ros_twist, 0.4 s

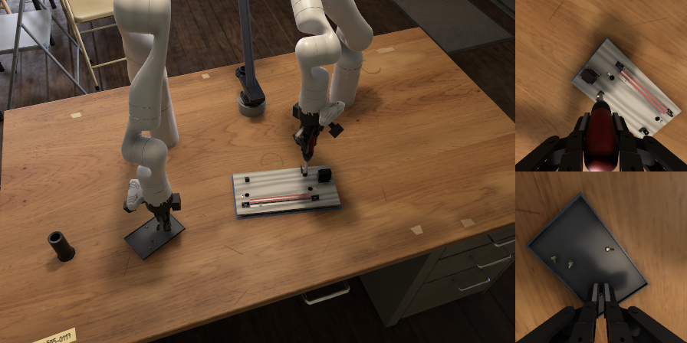R 414 -390 30, 0 0 -100, -97 22 0, 6. L 369 57 174, 1 2 -100, 50 -86 -1, 32. Camera 1155 -357 1109, -60 20 -77, 31 95 0

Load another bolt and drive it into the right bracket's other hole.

right_twist: {linear: {x: 0.000, y: 0.002, z: 0.007}, angular: {x: 0.00, y: 0.00, z: 0.00}}
right_gripper: {position: 0.021}
left_twist: {linear: {x: -0.006, y: 0.001, z: 0.000}, angular: {x: 0.00, y: 0.00, z: 0.00}}
left_gripper: {position: 0.000}
